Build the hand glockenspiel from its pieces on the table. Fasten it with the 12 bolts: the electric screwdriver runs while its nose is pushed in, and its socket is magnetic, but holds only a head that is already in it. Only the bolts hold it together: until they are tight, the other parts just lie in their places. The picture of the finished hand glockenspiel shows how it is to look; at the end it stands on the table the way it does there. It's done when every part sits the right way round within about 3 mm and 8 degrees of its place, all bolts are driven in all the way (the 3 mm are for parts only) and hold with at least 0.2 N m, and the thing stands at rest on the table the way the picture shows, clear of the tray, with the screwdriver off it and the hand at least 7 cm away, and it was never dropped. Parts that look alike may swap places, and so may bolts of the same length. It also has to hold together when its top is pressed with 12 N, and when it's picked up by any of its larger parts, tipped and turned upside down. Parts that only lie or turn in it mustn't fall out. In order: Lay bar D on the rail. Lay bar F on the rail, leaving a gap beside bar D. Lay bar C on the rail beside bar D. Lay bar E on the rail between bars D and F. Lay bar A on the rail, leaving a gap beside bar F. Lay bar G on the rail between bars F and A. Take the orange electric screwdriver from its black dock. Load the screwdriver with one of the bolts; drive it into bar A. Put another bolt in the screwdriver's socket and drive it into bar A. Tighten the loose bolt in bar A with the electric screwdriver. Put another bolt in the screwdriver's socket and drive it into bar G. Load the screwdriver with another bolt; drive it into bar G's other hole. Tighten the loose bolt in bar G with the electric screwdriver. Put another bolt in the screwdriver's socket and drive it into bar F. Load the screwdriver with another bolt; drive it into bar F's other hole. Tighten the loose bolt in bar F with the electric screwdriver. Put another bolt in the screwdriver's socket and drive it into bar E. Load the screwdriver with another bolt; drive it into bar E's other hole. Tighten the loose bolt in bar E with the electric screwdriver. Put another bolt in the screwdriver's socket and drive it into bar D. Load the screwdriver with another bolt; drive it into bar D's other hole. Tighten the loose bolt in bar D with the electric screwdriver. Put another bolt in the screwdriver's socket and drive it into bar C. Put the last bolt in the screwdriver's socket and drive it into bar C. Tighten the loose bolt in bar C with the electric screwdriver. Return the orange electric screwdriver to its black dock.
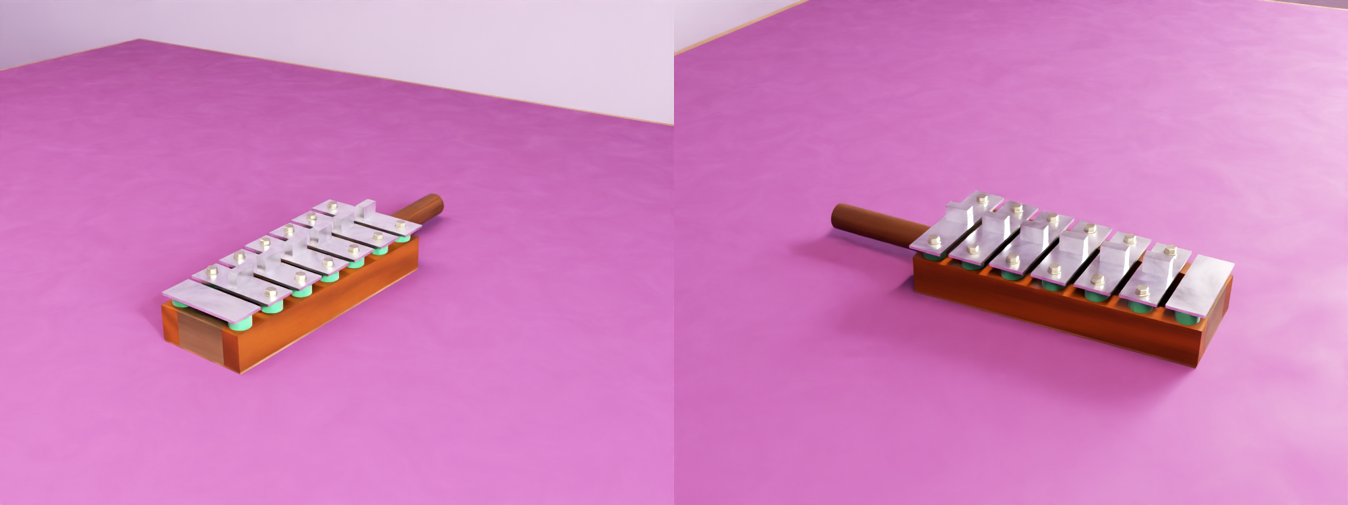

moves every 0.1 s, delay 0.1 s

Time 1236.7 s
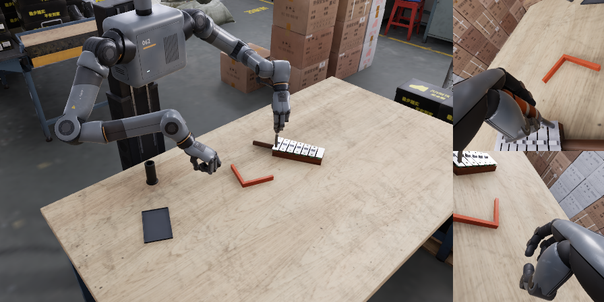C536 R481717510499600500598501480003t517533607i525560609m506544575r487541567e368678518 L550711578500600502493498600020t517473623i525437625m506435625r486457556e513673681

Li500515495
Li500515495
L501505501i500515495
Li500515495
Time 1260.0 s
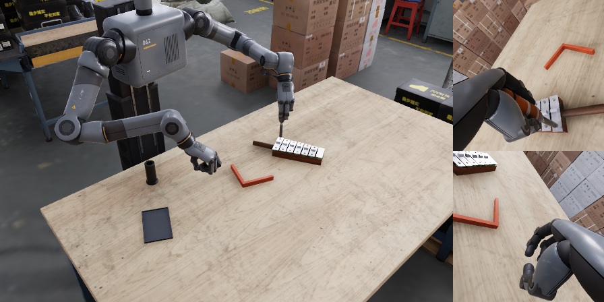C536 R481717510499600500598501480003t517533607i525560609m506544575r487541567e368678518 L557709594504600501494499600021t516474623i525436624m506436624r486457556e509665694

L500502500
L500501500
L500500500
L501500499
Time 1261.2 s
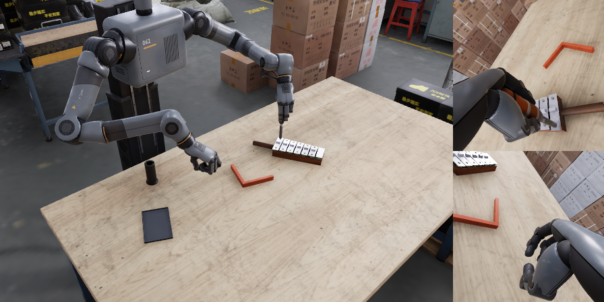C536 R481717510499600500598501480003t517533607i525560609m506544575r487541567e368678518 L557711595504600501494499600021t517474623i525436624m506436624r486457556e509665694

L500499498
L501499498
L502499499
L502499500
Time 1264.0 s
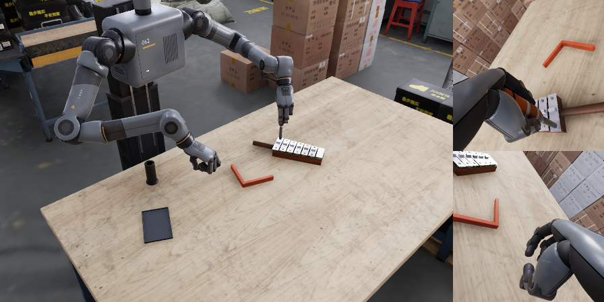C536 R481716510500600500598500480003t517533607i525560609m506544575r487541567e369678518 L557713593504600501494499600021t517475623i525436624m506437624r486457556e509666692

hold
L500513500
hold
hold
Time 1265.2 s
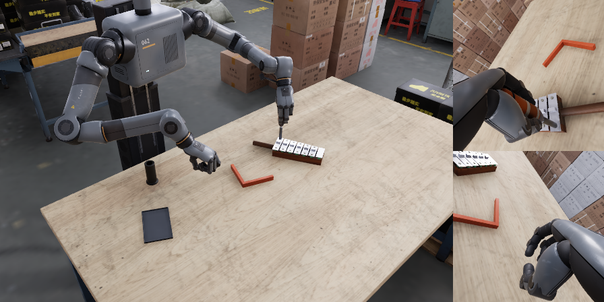C536 R481716510500600500598500480003t517533607i525560609m506544575r487541567e368678518 L557713593505600501493499600021t519475623i525437624m506438623r486457556e509667692

hold
L500513502
L500513503
L500513503
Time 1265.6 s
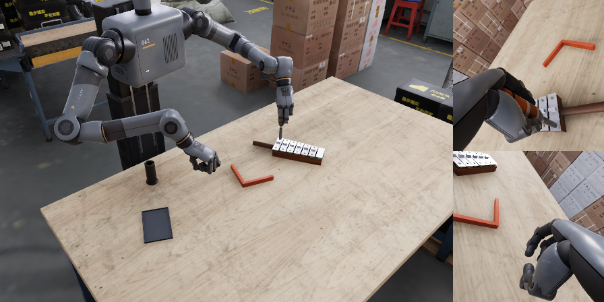C536 R481716510500600500598500480003t517533607i525560609m506544575r487541567e368678518 L557713594505600501494499600021t519475623i525436624m506438623r486457556e509666693

hold
hold
hold
Le502495503
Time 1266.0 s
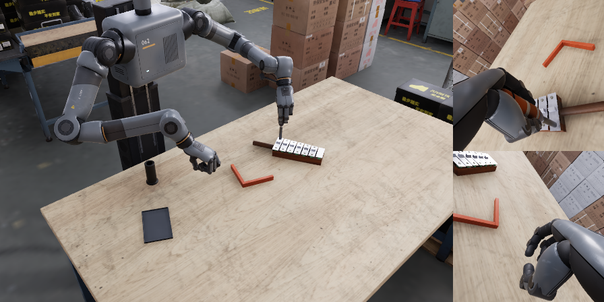C536 R481716510500600500598500480003t517533607i525560609m506544575r487541567e368678518 L557713594505600500494500600021t519475623i525436624m506438623r486457556e509666693

hold
hold
hold
hold
hold
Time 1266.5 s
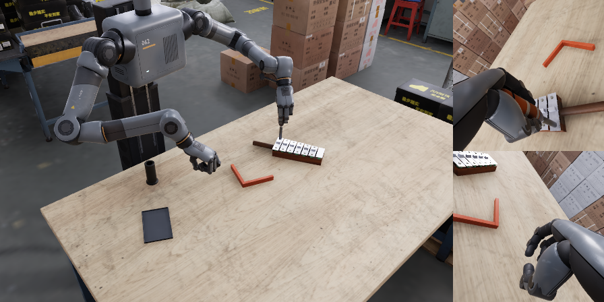C536 R481716510500600500598500480003t517533607i525560609m506544575r487541567e368679518 L557713594505600500494500600021t519475623i525436624m506438623r486457556e510664694

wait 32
R504501500500499500500 L500509501
R505501501 L500505501
L500501501
R502500500 L501498501500500501500
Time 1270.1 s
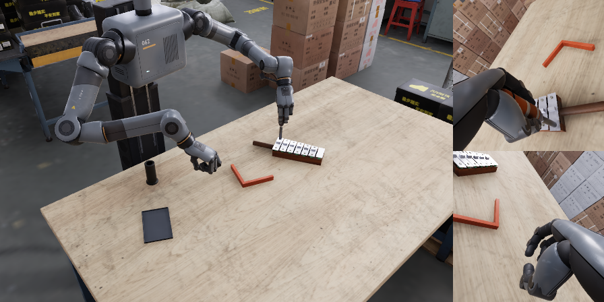C536 R482717510500600500598500481003t517533607i525560609m506544575r487541567e369679518 L557713594504600500494500600021t519475623i525436624m506437623r486457556e510664694

L505499499502500506500
L511501496504500511500
L515503494505500513500
L517503493506500514500
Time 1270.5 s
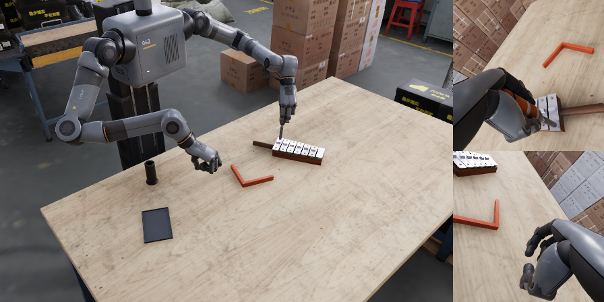C536 R482716510500600500598500481003t517533607i525560609m506544575r487541567e369679518 L560712593493600504494495600021t518474623i525436624m506437623r486457556e516663688

L517504493506500515500
L518505493506500515500
L518506493506500514500
L516506494505500513500
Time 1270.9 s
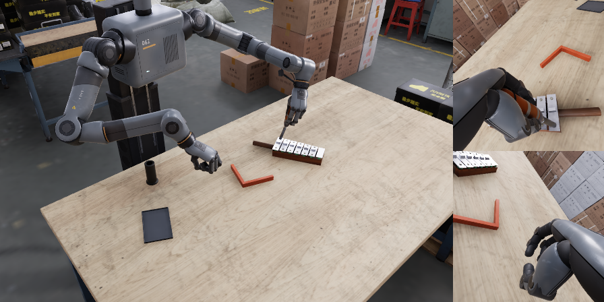C536 R482716510500600500598500481003t517533607i525560609m506544575r487541567e369679518 L566713591471595513496485599021t518474623i525436624m506437623r486457556e524663673

L512504496504500510500
L507502497503500507500t503466487
L503498499501500503500m500514494
L501495500
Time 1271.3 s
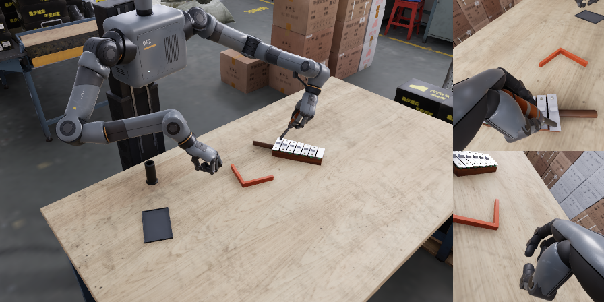C536 R482717510500600500598500481003t517533607i525560609m506544575r487541567e369679518 L570715589458589518499479598021t518474623i525436624m506437623r486457556e527662664

L498491501498500496500
L495488502498500494500t504466487
L495487503499500496500
L498485504499500498500
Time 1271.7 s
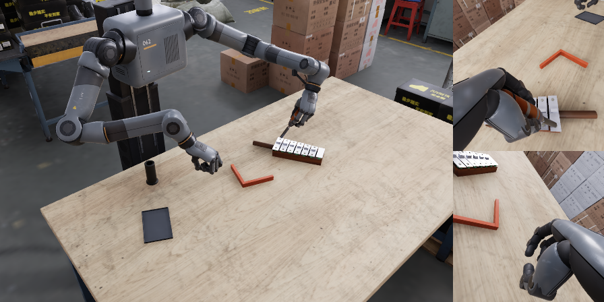C536 R482717510500600500598500481003t517533607i525560609m506544575r487541567e369679518 L569711590463591517498481598021t518474623i525436624m506437623r486457556e526662669

L502483511498502496500
L505481519496505493500
L507478529494507490500
R499500501499500499500 L508475536493509488500
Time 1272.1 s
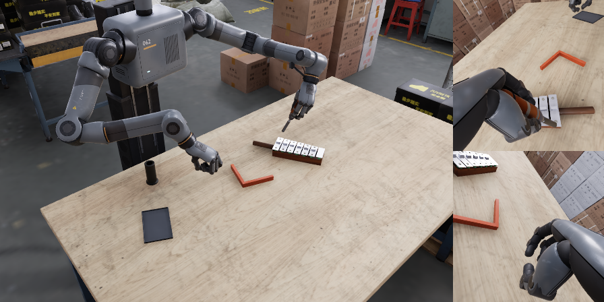C536 R482717510500600500598500481003t517533607i525560609m506544575r487541567e369679518 L571703596471595514501486599021t518474623i525436624m506437623r486457556e524658678

L508475539493509487500
R500500500500500500500 L509477537493509488500
L509480532494508490500
L507484526494507492500
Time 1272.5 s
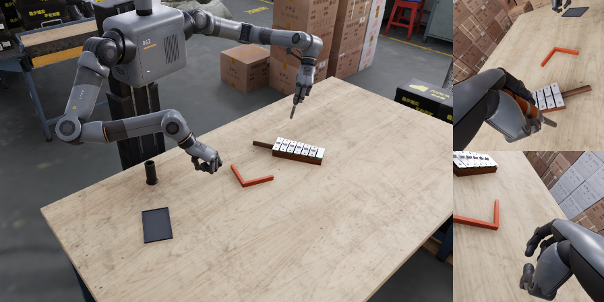C536 R482717510500600500598500481003t517533607i525560609m506544575r487541567e369679518 L575693612492599506513495599021t518474623i525436624m506437623r486457556e518653692

L505488520496505494500t505466487
L503491514498503496500e495494509
L501495507499502498500
hold
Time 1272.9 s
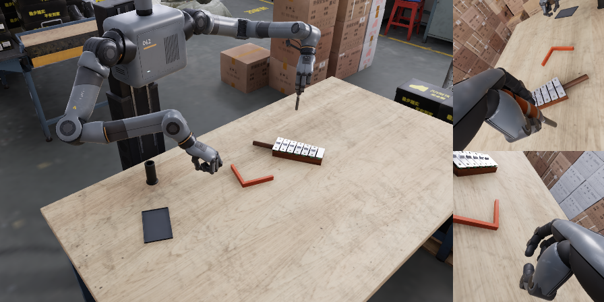C536 R482717510500600500598500481003t517533607i525560609m506544575r487541567e369679518 L577689620500600500519500598021t519474623i525436624m506437623r486457556e516651696

Lt503466487
hold
L500499500
hold
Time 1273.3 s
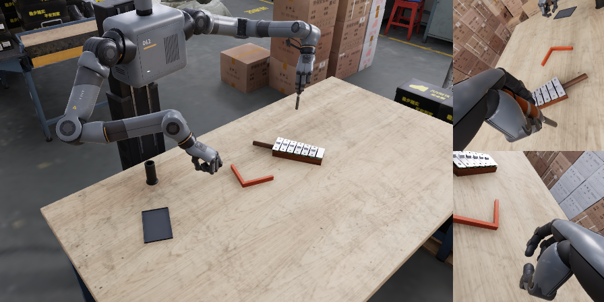C536 R482717510500600500598500481003t517533607i525560609m506544575r487541567e369679518 L578689620500600500520500598021t519474623i525436624m506437623r486457556e516651696

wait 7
Lt502467487
hold
hold
hold
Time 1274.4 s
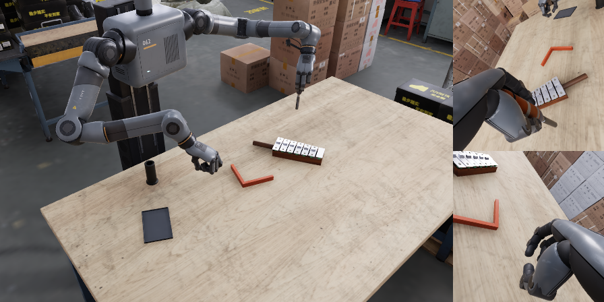C536 R482717510500600500598500481003t517533607i525560609m506544575r487541567e369679518 L578689620500600500520500598021t519474623i525436624m506437623r486457556e516651696

hold
hold
hold
hold
hold
hold
hold
hold
hold
hold
hold
hold
hold
hold
hold
hold
hold
hold
hold
hold
hold
hold
hold
Lm500514493
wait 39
R499500500 L500499499 B500500497
R496500498500501500500 L500499494500501500500 B500500488
R489500494500503500500 L499499485500502500500 B500500475
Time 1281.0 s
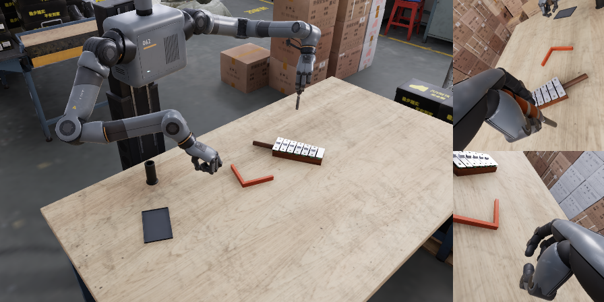C536 R481717509500600500598500480003t517533607i525560609m506544575r487541567e367679519 L578689617500600500521500598021t519474623i525436624m506437623r486457556e517651694

R482500489500504500500 L497498475500504500500 B500500461
R478501488500505500500 L496498469500505500500t503467487 B500500450
R478500489500505500500 L495498469500505500500 B500500442
R480500492500505500500 L494498474500505500500 B500500435
